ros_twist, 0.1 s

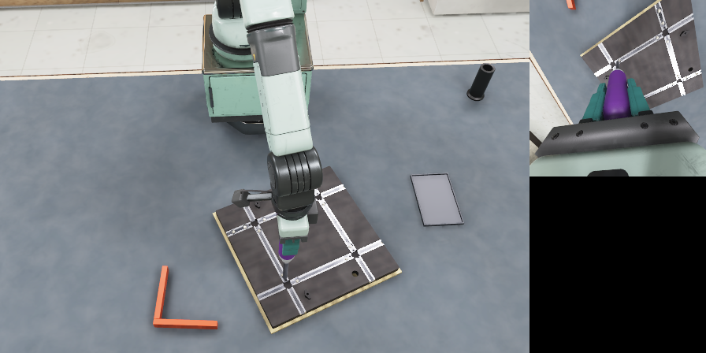R 520 40 191, 0 0 -100, -100 -4 0, 34. Camera 1001 -31 1071, -58 3 -81, 5 100 0

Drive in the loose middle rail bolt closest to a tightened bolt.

twist: {linear: {x: -0.005, y: -0.011, z: 0.038}, angular: {x: 0.00, y: 0.00, z: 0.00}}
gripper: {position: 0.025}
